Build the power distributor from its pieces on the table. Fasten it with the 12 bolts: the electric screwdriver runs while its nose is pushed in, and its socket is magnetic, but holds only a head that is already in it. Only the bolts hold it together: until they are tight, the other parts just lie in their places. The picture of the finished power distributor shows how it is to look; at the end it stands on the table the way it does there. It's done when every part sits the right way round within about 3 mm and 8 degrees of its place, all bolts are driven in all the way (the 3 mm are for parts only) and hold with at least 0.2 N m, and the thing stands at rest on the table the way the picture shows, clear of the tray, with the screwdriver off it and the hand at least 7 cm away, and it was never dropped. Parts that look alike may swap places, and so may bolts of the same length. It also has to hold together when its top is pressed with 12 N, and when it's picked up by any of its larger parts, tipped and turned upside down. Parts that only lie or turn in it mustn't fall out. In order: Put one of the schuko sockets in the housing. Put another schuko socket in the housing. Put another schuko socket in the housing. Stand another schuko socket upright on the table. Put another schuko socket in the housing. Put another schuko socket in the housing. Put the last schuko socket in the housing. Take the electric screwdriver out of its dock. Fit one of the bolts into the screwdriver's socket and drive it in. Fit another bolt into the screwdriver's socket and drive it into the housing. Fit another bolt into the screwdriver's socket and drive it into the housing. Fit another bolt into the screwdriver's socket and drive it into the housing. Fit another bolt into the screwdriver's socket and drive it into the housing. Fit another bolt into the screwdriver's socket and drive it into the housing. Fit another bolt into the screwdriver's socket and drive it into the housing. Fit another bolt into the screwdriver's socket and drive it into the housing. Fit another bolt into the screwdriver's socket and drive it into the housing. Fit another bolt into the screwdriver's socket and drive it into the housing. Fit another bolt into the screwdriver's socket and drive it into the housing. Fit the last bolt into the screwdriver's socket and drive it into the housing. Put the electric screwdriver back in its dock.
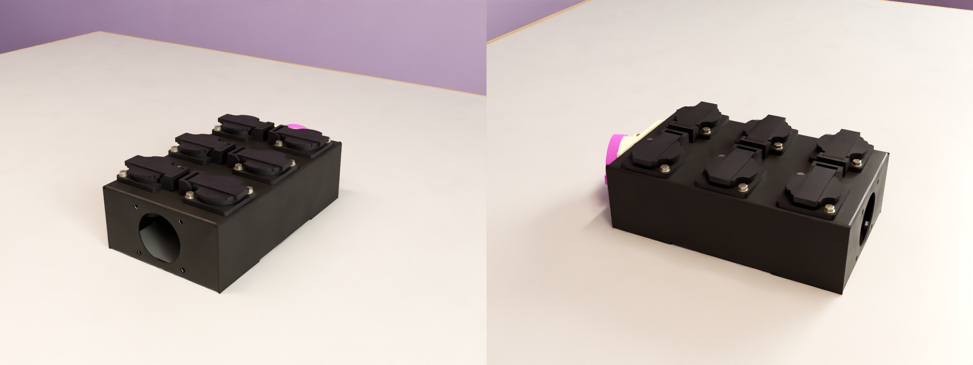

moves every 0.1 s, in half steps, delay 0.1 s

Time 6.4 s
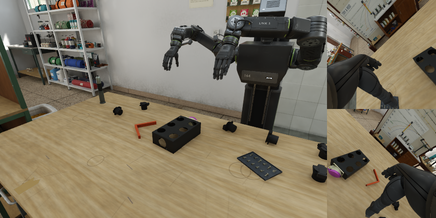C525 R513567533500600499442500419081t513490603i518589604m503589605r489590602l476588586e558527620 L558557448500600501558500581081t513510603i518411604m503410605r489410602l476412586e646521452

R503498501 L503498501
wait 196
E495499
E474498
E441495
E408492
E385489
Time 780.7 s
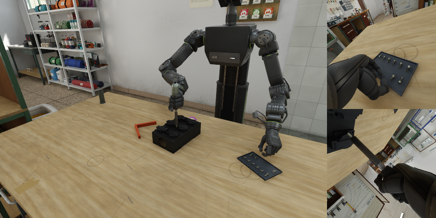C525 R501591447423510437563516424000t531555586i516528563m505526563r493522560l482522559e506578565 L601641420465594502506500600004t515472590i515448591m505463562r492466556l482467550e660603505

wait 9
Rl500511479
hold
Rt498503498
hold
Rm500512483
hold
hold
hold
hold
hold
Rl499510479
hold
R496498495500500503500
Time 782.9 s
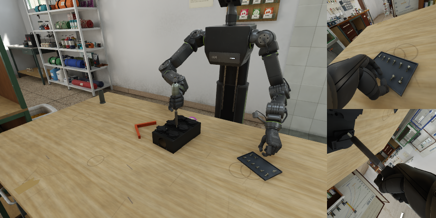C525 R501591447423510437563516424000t531555585i516528563m505526563r493522560l482523559e506578565 L601641420465594502506500600004t515472590i515448591m505463562r492466556l482467550e660603505

R488496481500502513500
R481494467499502523500
R478496457499502528500m500512484
R480504463497502527500
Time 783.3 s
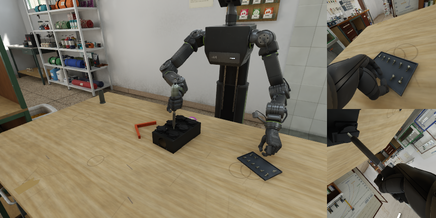C525 R498591442421501438561522424000t531555585i516528563m505526563r493522560l482522559e509577560 L601641420466594502506500600004t515472590i515448591m505463562r492466556l482467550e660603505

R488514477499502518500
R494520492
R498516501
R500510503t498504498i503509483
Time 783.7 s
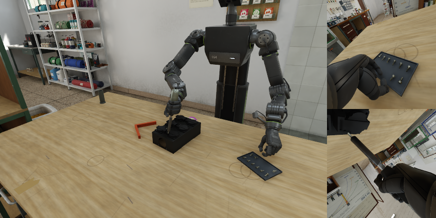C525 R496594439421494439558527423000t531555585i516528563m505526563r493522560l482522559e513579557 L601641420465594502506500600004t515472590i515448591m505463562r492466556l482467550e660603505

R500504503
hold
Ri502509483
hold
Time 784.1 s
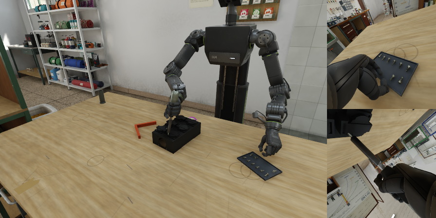C525 R496595439421494439558527423000t531555585i517528563m505526563r493522560l482522559e513580557 L601641420465594502506500600004t515472590i515448591m505463562r492466556l482467550e660603505

hold
hold
hold
Rt498503498m499512484
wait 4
Ri501509483m500512484
hold
hold
hold
Rt497503499
hold
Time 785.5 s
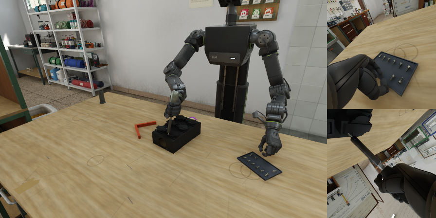C525 R496595439421494439558527423000t531555585i516528563m504526563r493522560l482522559e513580557 L601641420465594502506500600004t515472590i515448591m505463562r492466556l482467550e660603505

hold
hold
hold
Rr498514483
hold
Ri502509483
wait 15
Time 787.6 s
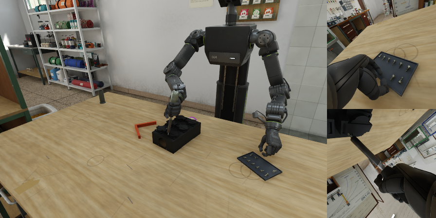C525 R496595439421494439558527423000t530555586i516528563m504526563r493523560l482523559e513580557 L601641420465594502506500600004t515472590i515448591m505463562r492466556l482467550e660603505

hold
hold
Rm501512484
Rr499514482
Rl500511479
Rt498504498m500512484
hold
Ri503509482
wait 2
Rm499512484
hold
Rt498504497i502509483r498514482
Rl499510479
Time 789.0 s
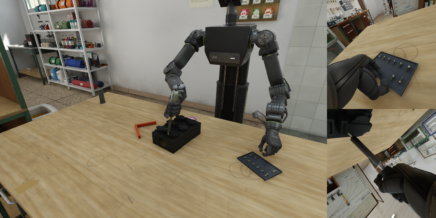C525 R496595439421494439558527423000t531555585i517528562m504526563r493522560l482523559e513580557 L601641420465594502506500600004t515472590i515448591m505463562r492466556l482467550e660603505

hold
Rt498503498
hold
hold
hold
Rt498503499
Ri501509483
hold
hold
hold
Rm500512484
hold
Rt497503498
hold
hold
hold
hold
Rt498503499
hold
hold
Ri502509483
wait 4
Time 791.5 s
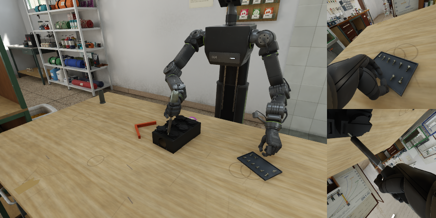C525 R496595439421494439558527423000t531555586i516528562m505526563r493522560l482523559e513580557 L601641420465594502506500600004t515472590i515448591m505463562r492466556l482467550e660603505

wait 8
Rt498504498
hold
hold
hold
hold
hold
hold
hold
R500500503500500500500
hold
R500502503
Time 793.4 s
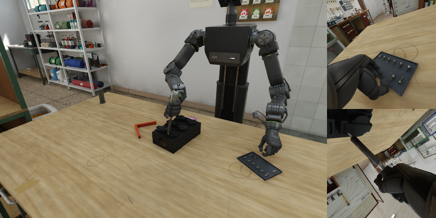C525 R496595439421494439558527423000t531555586i516528563m505526563r493522560l482523559e513580557 L601641420465594502506500600004t515472590i515448591m505463562r492466556l482467550e660603505

R501502504
R502502503
hold
R504500502
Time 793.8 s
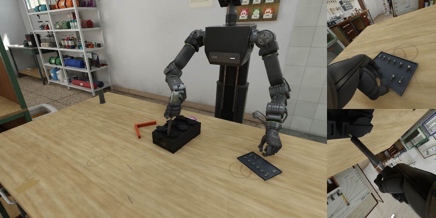C525 R497596439421493439558527423000t531555586i516528563m505526563r493522560l482523559e514580557 L601641420465594502506500600004t515472590i515448591m505463562r492466556l482467550e660603505

R505500504
R505502504r498514483
hold
R497502502501500494500
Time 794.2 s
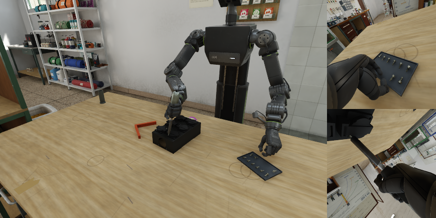C525 R497596439421493439558527423000t531555586i516528563m505526563r493523560l482523559e514581557 L601641420466594502506500600004t515472590i515448591m505463562r492466556l482467550e660603505

R491502502502498489500
R482504503501498482500
R477504502500498477500
R474502502500498477500t498504497i503509483
